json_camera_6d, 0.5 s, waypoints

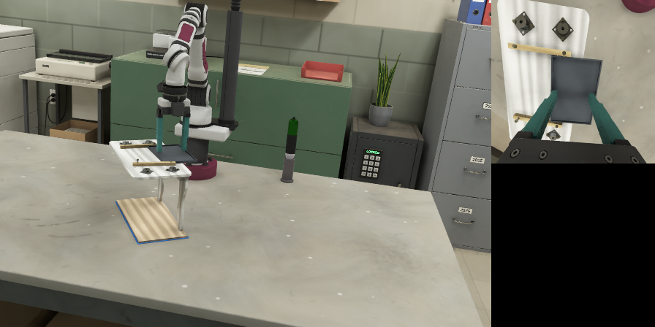R -207 -47 1505, -9 94 32, 89 -7 45, 60. Camera 669, 9 -94 -32
{"arm": {"position": [-0.207, -0.047, 1.505], "rotation": [-0.450, -0.326, 0.832, 0.888, -0.066, 0.454], "gripper": 0.060}}

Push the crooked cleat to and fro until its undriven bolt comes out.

{"arm": {"position": [-0.208, -0.038, 1.508], "rotation": [-0.450, -0.327, 0.831, 0.888, -0.068, 0.455], "gripper": 0.060}}
